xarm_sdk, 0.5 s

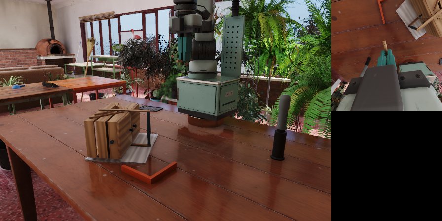R 433 196 1127, 0 0 -100, 2 -100 0, 6. Camera 1039 683 1165, -70 -66 -27, -69 73 -1
arm.set_servo_cartesian([433.4, 196.2, 1126.9, -179.7, -0.1, 1.1])
arm.set_gripper_position(58)

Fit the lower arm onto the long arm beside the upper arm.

arm.set_servo_cartesian([509.1, 96.2, 1113.4, -179.9, -0.3, -4.5])
arm.set_gripper_position(4)
